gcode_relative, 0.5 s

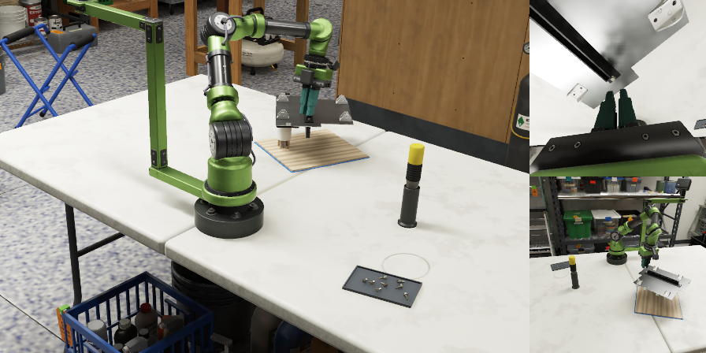R 394 73 929, -23 -2 -97, 14 -99 -1, 10. Camera -1131 -1054 1618, 69 58 -43, 65 -76 3

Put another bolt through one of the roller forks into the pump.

G91 G1 X-54.9 Y-89.9 Z15.2 A0.1 B-0.6 C-1.4 S13.0
